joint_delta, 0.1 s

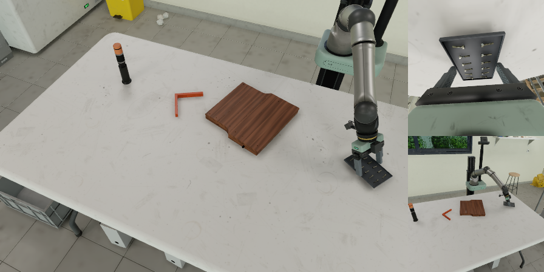R joints -5 56 15 64 10 40 -51, 749 235 795, 27 39 -88, -82 57 0, 96. Torso joints 401. Base. Camera 1635 2 1849, -56 -29 -77, -42 91 -3

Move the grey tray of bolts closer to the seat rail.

R510432478621518422555486 B500500500
